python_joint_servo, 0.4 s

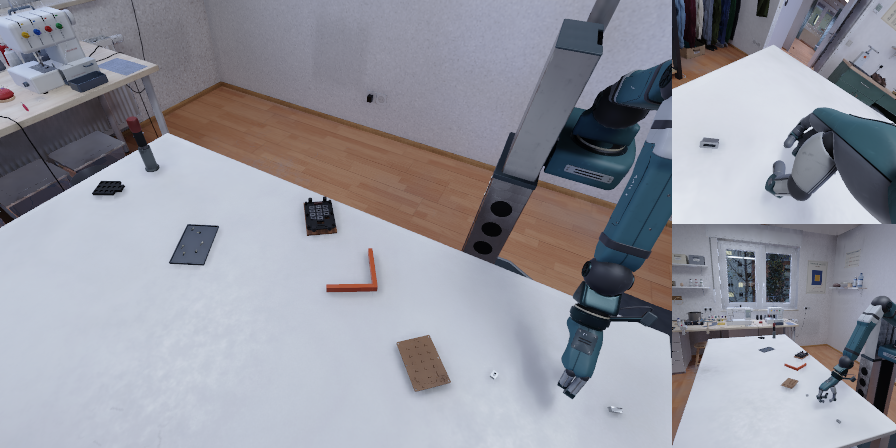R joints 86 53 101 -12 18, 127 -605 39, 19 -3 -98, -18 -98 0, 14, tips 17 27 107, 17 67 108, 6 43 74. Torso joints 641. Base. Camera -172 -1094 780, -33 62 -71, 88 48 2
arm.servo_j([1.502, 0.917, 1.760, -0.205, 0.315])
arm.gripper.move(0.014)
arm.move_thumb(0.017, 0.027, 0.107)
arm.move_index(0.017, 0.067, 0.108)
arm.move_middle(0.006, 0.043, 0.074)
torso.move(0.641)
base.move(0.000, 0.000, 0.000)

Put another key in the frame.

arm.servo_j([1.555, 0.936, 1.713, -0.178, 0.312])
arm.move_thumb(0.018, 0.026, 0.106)
arm.move_middle(0.006, 0.044, 0.074)
base.move(0.000, 0.000, 0.001)
